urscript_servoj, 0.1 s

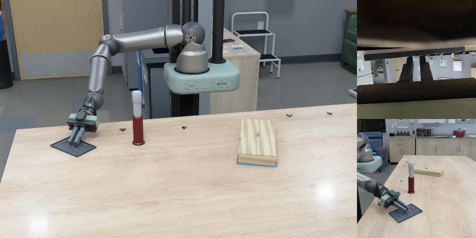R joints 110 96 66 98 -10 -14 96, 450 -539 23, 85 -38 -37, 41 91 0, 12. Torso joints 516. Base. Camera 2038 -454 771, -90 18 -39, 19 98 0
servoj([1.9244, 1.6721, 1.1498, 1.7125, -0.1783, -0.2489, 1.6827])
rq_move(227)
set_torso([0.516])
set_base([0.000, 0.000, 0.0000])

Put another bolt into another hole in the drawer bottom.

servoj([1.9214, 1.6903, 1.1493, 1.7017, -0.1884, -0.2490, 1.6768])
